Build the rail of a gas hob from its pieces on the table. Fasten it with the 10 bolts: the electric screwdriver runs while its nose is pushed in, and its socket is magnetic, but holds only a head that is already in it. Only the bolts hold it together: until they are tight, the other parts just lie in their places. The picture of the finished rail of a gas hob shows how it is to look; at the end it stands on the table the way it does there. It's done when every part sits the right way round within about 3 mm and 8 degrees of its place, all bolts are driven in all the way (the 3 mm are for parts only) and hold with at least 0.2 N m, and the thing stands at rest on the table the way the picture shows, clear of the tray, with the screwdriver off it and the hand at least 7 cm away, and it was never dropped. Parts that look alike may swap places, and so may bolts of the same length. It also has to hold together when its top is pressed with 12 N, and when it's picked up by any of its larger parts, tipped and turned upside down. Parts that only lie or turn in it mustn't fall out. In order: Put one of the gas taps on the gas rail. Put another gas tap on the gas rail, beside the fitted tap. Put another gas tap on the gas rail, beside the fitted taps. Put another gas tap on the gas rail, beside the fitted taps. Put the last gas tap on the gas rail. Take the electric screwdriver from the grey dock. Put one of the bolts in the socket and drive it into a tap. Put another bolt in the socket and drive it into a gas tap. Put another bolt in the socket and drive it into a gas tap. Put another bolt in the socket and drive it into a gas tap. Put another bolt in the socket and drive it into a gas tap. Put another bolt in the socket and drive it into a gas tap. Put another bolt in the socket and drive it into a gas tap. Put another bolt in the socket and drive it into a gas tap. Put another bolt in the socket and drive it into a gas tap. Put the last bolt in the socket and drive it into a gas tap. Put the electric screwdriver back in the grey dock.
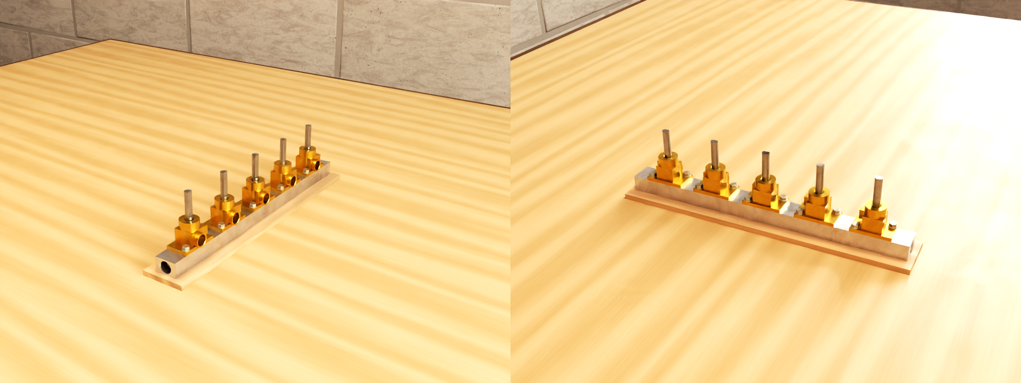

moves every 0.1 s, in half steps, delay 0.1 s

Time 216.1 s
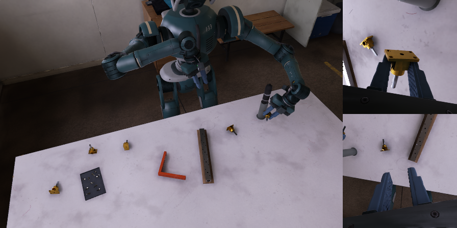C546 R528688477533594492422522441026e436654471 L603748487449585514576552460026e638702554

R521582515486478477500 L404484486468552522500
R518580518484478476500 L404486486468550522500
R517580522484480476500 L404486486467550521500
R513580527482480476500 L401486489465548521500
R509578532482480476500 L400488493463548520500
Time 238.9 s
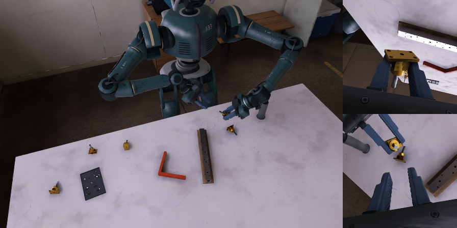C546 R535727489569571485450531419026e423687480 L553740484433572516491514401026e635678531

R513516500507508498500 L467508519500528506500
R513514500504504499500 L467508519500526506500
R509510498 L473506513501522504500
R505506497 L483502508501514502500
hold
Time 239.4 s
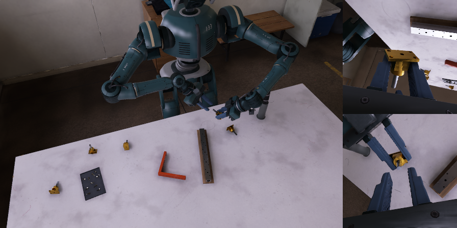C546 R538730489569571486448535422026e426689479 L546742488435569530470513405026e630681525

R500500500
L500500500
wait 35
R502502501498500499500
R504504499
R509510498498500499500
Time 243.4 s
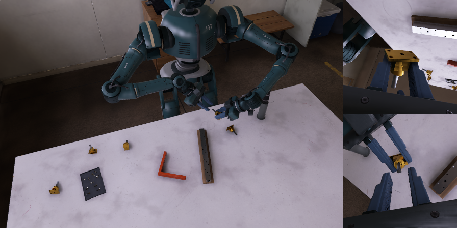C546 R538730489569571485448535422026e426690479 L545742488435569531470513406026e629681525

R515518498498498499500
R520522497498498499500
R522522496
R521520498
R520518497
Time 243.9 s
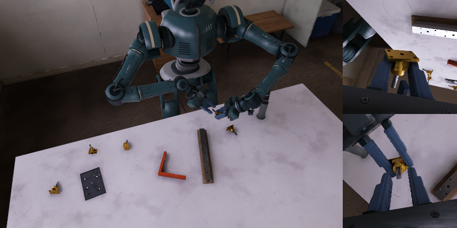C546 R543734488569570485449534421026e430693478 L545742488435569531470513406026e629681525

R515514498
R509508498
R504504501
hold
hold
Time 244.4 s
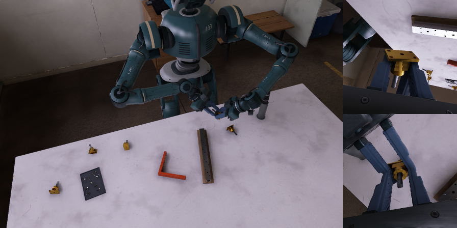C546 R546738488569570485449534421026e434696478 L545742488435569531470513406026e629681525

R500500500498500499474
hold
hold
hold
hold
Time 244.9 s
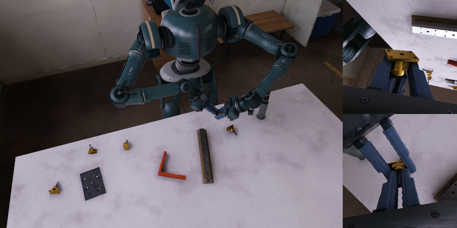C546 R546738488570570484449533421007e434696478 L545742488435569531470513406026e629682525

hold
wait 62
L500500500500498500520
L500500500500500500500
hold
L500500500500500500500
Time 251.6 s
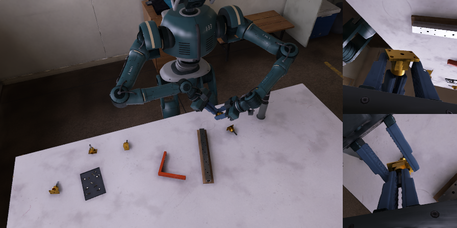C546 R546738488569570484449533421007e434696478 L545742488435569531470513406046e629682525

hold
L502496499
L507490496e502488499
L517482491
L528474490501498498500
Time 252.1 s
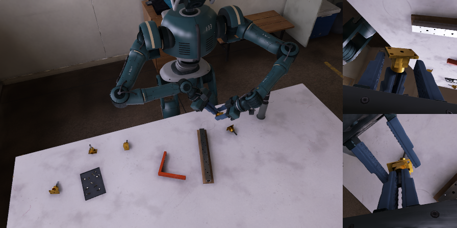C546 R546738488569570484449533421007e434697478 L547740487434569530470513405046e630680525

R499500498504504501500 L534472489506492493500
R496502493510510501500 L535476487512484487500
R492506485520520504500 L529492492519472479500
R488510478531532507500 L521512498528458469500
R487512473539542510500 L516526503532448464500
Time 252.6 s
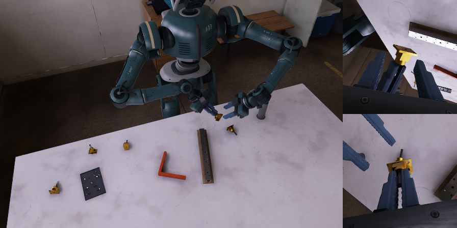C546 R544739485565575485436542435007e434697478 L555737484440575527495530405046e633673527

R483516466544552513500 L513530506532444462500
R482516463546558514500 L515532506530442461500e491464487
R484514464544560513500 L515534505528440460500
R484512464540560514500 L515532505526438462500
R484512464537562515500 L515532506523436463500
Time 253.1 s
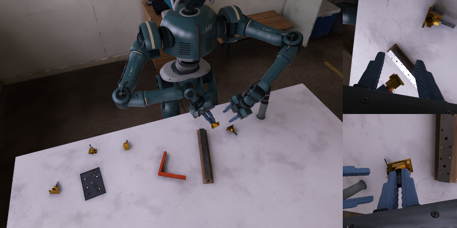C546 R540743475547588489412547498007e438698477 L559746486457588521557545431046e630664524

R486512464535564515500 L515532505519434464500
R486514462533566516500e528500492 L513532504517432465500
R486514462528568517500 L513530504516432467500e479480481
R484510462526568518500 L515530506514430469500e487500488
R482512461524570518500 L515530506509428469500e494514492
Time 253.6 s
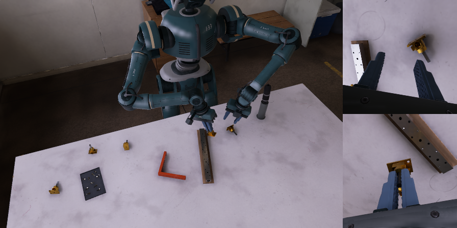C546 R536747464527596494426524563007e445699475 L564754487475596514596526488046e625659519

R482512461520570518500e529502492 L513528504505430468500e492516491
R482514463517570520500 L512526503502434471500
R482514461515570521500 L511524503501440475500e492518493
R487512465509564517500e533500495 L510514501501452482500
R489520474506554516500 L509512505502468488500e497508495
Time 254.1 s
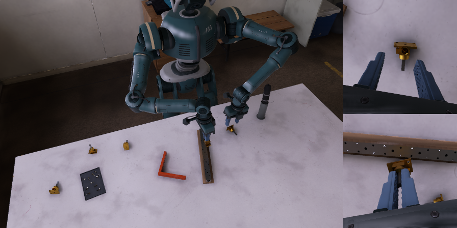C546 R531752453506600499479502598007e454700473 L567761488493599508590503544046e623663517

R491526481503538511500e522502504 L504504501500484494500
R495536490502520507500
R497530495501508502500
R499516498
R498510499
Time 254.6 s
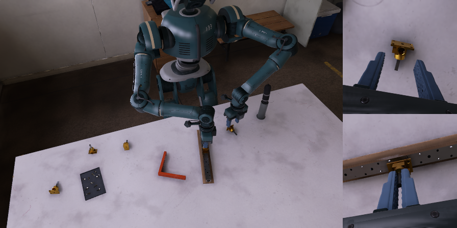C546 R529759450500600501498499600007e457702474 L568762488495600507586500550046e623664517

R498504499500500500500
hold
hold
L500500500
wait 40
R501502498
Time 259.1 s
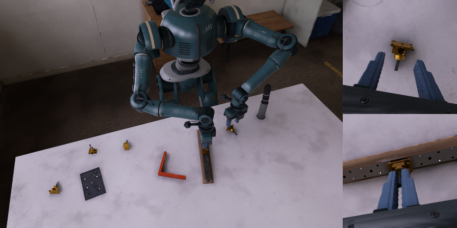C546 R529759450500600501498499600007e457702475 L568762488495600507586500550046e623664517

R501506496
R501508498
R500510500499500502500
R500510500
R502508501
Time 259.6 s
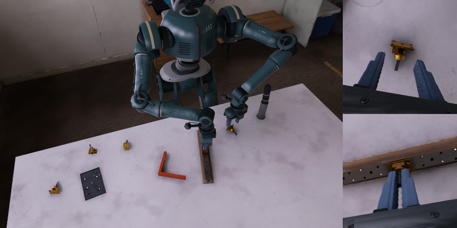C546 R529762450499600500498500600007e458703475 L568762488495600507586500550046e623664517

R502506501
R502504501
R500504500
R502502501
hold
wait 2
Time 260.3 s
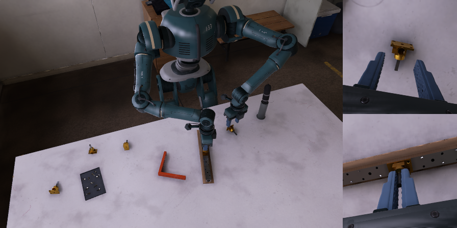C546 R530763450499600500498500600007e459703475 L568762488495600507586500550046e623664517

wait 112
L500502500
L499506498498500499500e495496496
L499512498
L501518498498498499500
L501526496
L501532498498500499500e502532501
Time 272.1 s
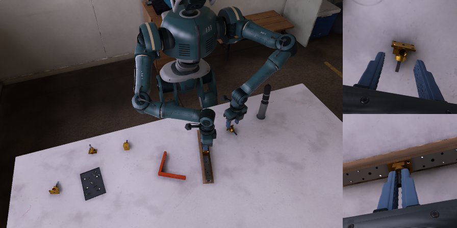C546 R530763450499600500498500600007e458704475 L568765487496600506586501551046e622666516

Re499494504 L498532499498500499500e505538506
L498526499
L500524500498500499500
L499526504
L498518501
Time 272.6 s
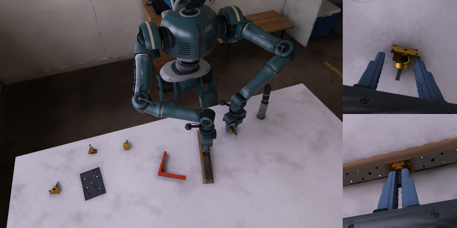C546 R530763450499600500498500600007e458703475 L567773487496600505586501551046e621673516

L500512500
hold
L500502500
L500500500500500500460
L500500500500500500460
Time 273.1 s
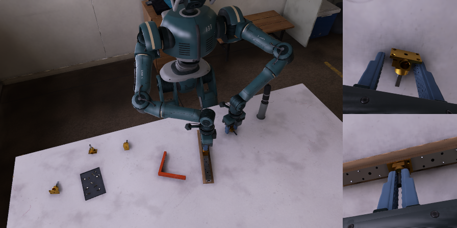C546 R530763450499600500498500600007e458703475 L567775487496600504586501551046e621674515

L500500500500500500460
L500500500500498500465
hold
L500500500500500500500
hold
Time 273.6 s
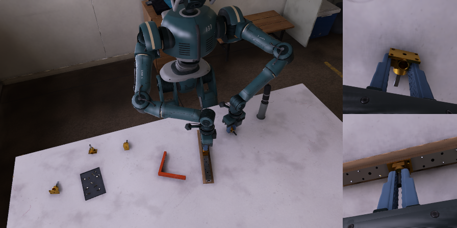C546 R530763450499600500498500600007e458703475 L567775487496600504586501551026e621674515

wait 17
R500502500500500500519 L500498500
L500490500
L500476500
L498462499499502502500
L494454498499510504500
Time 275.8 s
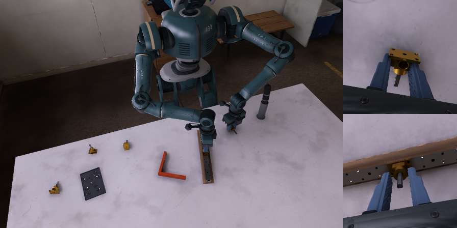C546 R530763450499600501498499600026e459704475 L567770487496600504586502551026e622672516

L491452495497522510500
R500496500 L487456496494536515500
R499488502 L480464498490550520500
R498472501501500498500 L476470497486560525500
R499456504501500496500 L474474496483566528500e522500523
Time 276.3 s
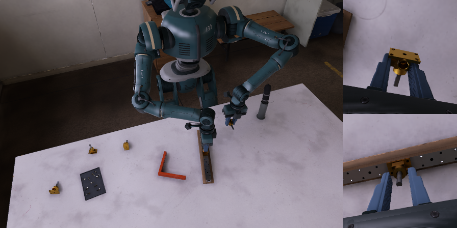C546 R529760450500600501498499600026e458702474 L563759487481598501597518514026e628668521

R500444513501498490500e476484497 L473476498479568527500
R504436530502498480500 L473474498476566526500
R505436552504496466500 L473474500472566525500
R511432568504494453500 L474470496467564526500e520508525
R512434579505494447500 L475474501465562525500
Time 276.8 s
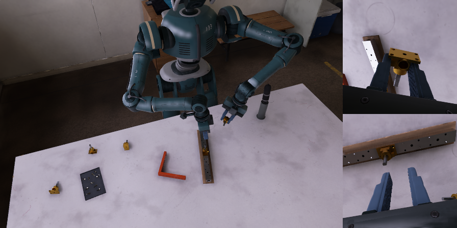C546 R531743461525597503494499600026e444701476 L555752486457590497579536450026e634670528

R511434581506494443500 L475474499462562524500
R513440577506494445500 L475474499460560523500
R514452573504494451500 L475472499456558522500
R518470560502494459500 L475474499456552520500
R522490540502496471500 L478476498459546519500
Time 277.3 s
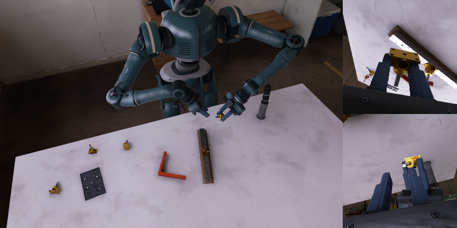C546 R535728480565575508488500599026e426706487 L548745486437577494532519407026e638677535

R518504522502498486500 L482480497466536515500
R516508509502500494500 L490488499476522510500
R510508503501500498500 L494494500488512505500
hold
hold
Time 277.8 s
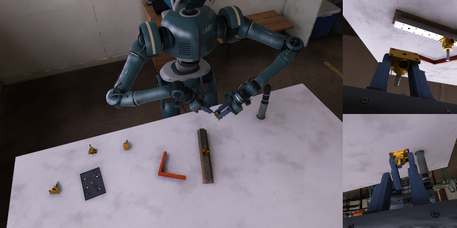C546 R538729483570571509487500599026e426709489 L545742486429570493512502401026e639681537

L500500500500500500500
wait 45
R502504501
R504510499
R508514500
R514518502501500498500
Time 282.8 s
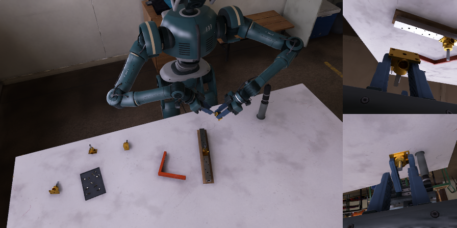C546 R539731483570571509488499599026e427710490 L545742486429570493512502401026e639681537

R520520504
R520522504
R518520503
R515518505502500501500
R512512503
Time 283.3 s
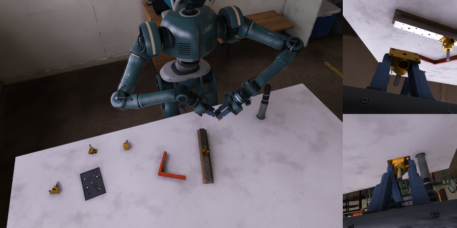C546 R544737484571570510487499599026e431714490 L545742486429570493512502401026e639681537

R508508502
R504504501
hold
hold
R500500500500500500474
hold
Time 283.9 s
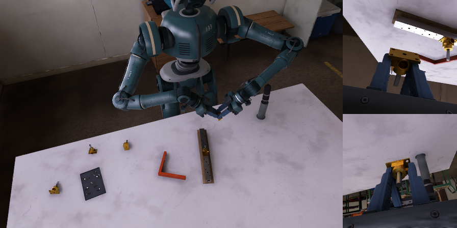C546 R545738484571570510487498599026e433714490 L545742486429570493512502401026e639681537

hold
hold
hold
L500498500498500499500
hold
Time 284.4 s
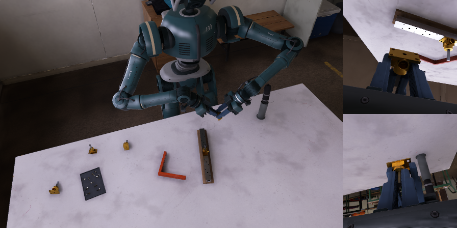C546 R545738484571570510488499599007e433714490 L545742486429570493512503401026e639681537

R500500500500500500500
hold
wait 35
L500500500500500500520
hold
hold
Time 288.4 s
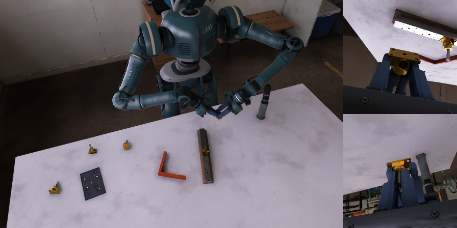C546 R545738484570570510488499599007e432714490 L545742486429571493512502401036e639681537

hold
hold
L506496500
L512490502
L524478503
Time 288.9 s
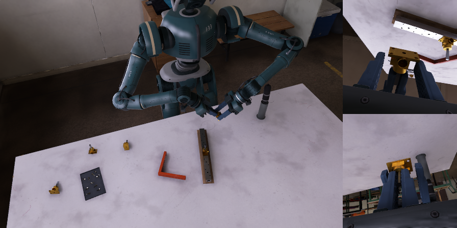C546 R545738484571570510488499599007e433714490 L546740486430571493512502401046e640680538

L536464505
R495502494500500506500 L542448506499502498500e520466531
R490506485499502516500 L542434506498504493479
R479514471499504533500 L543424511498504487500
R466520459496504549500 L540420518498504485500
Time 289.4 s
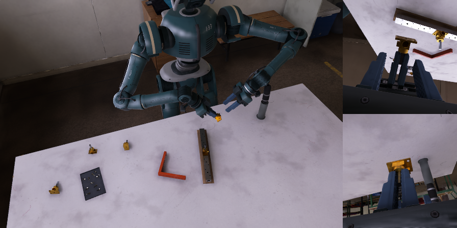C546 R544739482564576509489498599007e434713489 L556727488432573493510500401037e644673545

R459520448496506561500 L545420524499506483500
R455520441496508570500 L550424529499508483500
R458524446495506565500 L557430532497508482500
R465530456494506555500 L565436534497506480500
R477538472495504536500 L574448539499506481500
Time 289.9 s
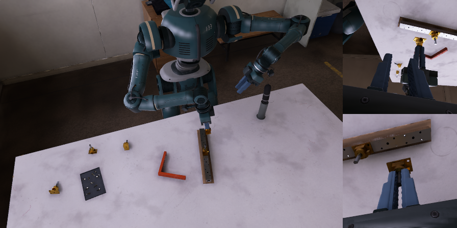C546 R532747467508600503497498600007e453702475 L572705496446584494504496400025e648661559

R490546485497502518500 L581458545499508483500
R496546493498500506500 L584470548499508483500e507490569
R498540499 L586480547499508481500
R498530499 L589494545499508481500
R501520498 L589506545499508481500
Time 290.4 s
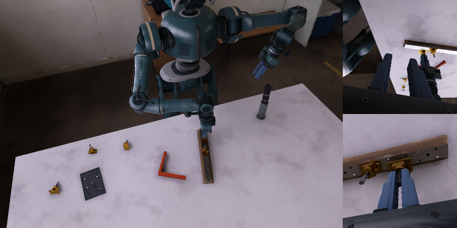C546 R530758465500600501497499600007e455705476 L595698509461592496497494400025e650661577

R502512499 L586520547501508482500
L583532544501508482500
L580544540499508481500
L578554540500508479500
L571562536502508480500
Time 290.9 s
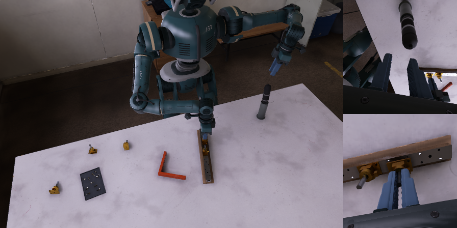C546 R530760465500600501497499600007e455706476 L618707521477597498488495401025e648666594

L562566531501508482500
L557572527501508482500
L553580524501508482500
L542580519501506482500
L533572516501506484500
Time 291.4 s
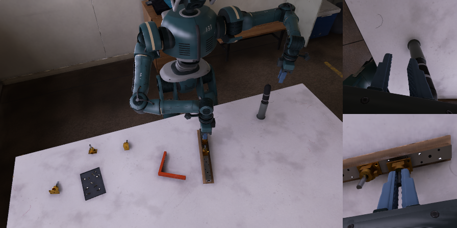C546 R530760465500600501497499600007e455706476 L633728528494600500481499402025e646668602

L521552513501506490500
L512532510500502494500
L505514504
L499504502
hold
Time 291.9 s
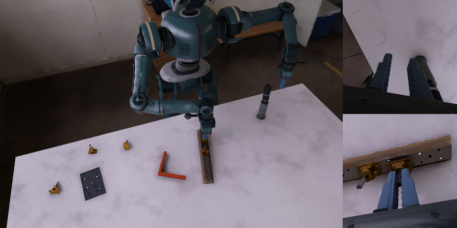C546 R530760464500600501497499600007e455706476 L636736530499600501478500402025e646668604

hold
L500500500
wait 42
R498504499499500502500
R496508499
R498510501498500501500
R498512501
R498510501
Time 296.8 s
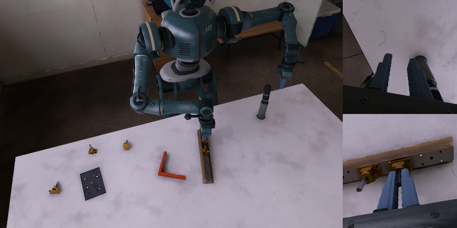C546 R530762464499600500497500600007e455707477 L636736530499600501478500402025e646668604

R498506499
R500506500
hold
hold
hold
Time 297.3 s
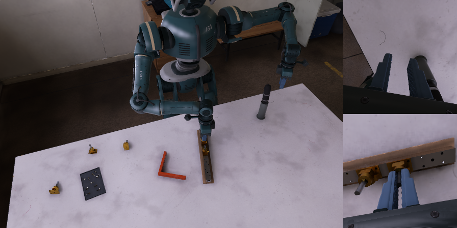C546 R529763464499600500498500600007e455707477 L636736530499600501478500402025e646668604

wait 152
R499506502500502500519
hold
R500502500500500500500
hold
R500496500
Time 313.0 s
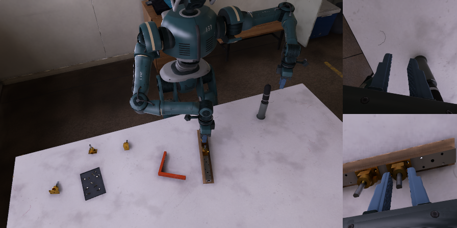C546 R529763464499600501498499600026e455707477 L636736530499600501478500402025e646668604

R500490500
R500480500
R496468499500498500500
R485460500498494499520
R467462499498486501500
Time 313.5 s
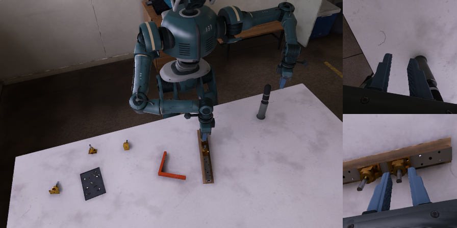C546 R529758464499600500497500600026e454704476 L636736530499600501478500402025e646668604

R448472499498476501500
R427488501496466501500
R413504505494460500500
R408508506493456502500
R409506504491456502500
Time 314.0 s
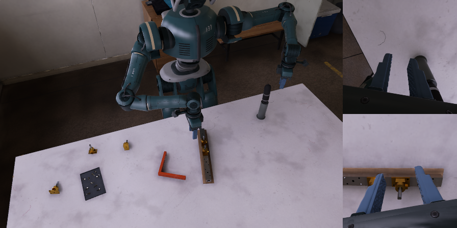C546 R511754465499600495468505595046e433699479 L636736530499600501478500402025e645668604

R409506504493456502500
R407508504493456504500
R401510502492454506500
R397512503492454506500
R398512505492456506500
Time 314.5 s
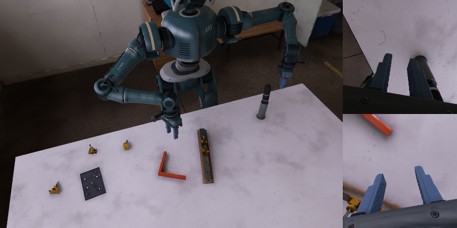C546 R485755466500599486431510572046e408689492 L636736530499600501478500402025e646668604

R402510506492456506500
R405508505491456508500
R405508503491456508500
R405508503491456508500
R405508505493456510500
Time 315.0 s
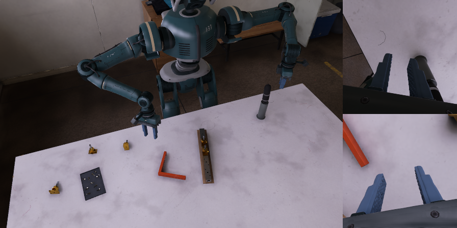C546 R458758468501598478407509537046e392674512 L636736530499600501478500402025e646668604

R405510505492456512500
R408510502491456510500
R416510502491460510500
R429508500493468508500
R452506500496480507500
